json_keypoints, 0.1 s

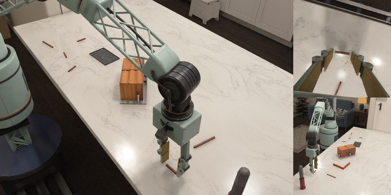R 380 -951 43, 1 -1 -100, -12 99 -1, 63. Base. Camera -22 -1371 822, 44 62 -65, 82 -58 0
{"arm": {"points": [379.4, -949.8, 162.8, 385.3, -991.7, 43.1, 375.0, -909.5, 42.6]}, "base": [0.0, 0.0, 0.000]}

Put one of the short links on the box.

{"arm": {"points": [380.0, -949.8, 154.2, 385.6, -989.2, 34.5, 375.9, -911.9, 33.9]}}
